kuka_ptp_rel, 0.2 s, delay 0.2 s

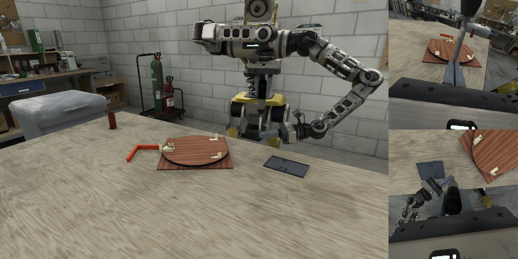R joints 102 -8 -95 74 -76 87 -99, 397 121 275, 0 0 -100, 0 -100 0, 31. L joints 27 60 -69 95 -7 37 -130, 392 132 99, 31 -94 -16, -95 -31 0, 2. Torso joints 440. Base. Camera 1280 328 481, -80 -47 -37, -49 87 -4

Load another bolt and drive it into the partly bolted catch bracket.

R: PTP_REL {A1 -0.40, A2 0.11, A3 -0.34, A4 0.31, A5 -0.32, A6 -0.42, A7 0.15}
R: GRIP(20.7)
L: PTP_REL {A1 -0.36, A2 -0.04, A3 0.31, A4 0.08, A5 0.22, A6 0.07, A7 -0.46}
L: GRIP(0.0)
